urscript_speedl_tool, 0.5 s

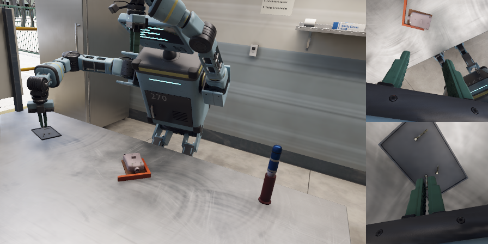R -650 543 1253, 2 100 6, 92 -4 38, 6. L -175 110 1048, -1 100 0, -37 0 93, 53. Base. Camera 603, 3 35 94, 100 -10 0

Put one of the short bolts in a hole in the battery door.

speedl(in_tool([-0.102, 0.092, -0.035, -0.27, -0.26, -1.07]), a=5) # right
rq_move(255) # right
speedl(in_tool([0.000, 0.000, 0.000, 0.00, 0.00, 0.00]), a=5) # left
rq_move(133) # left
set_base([0.000, 0.000, 0.000])
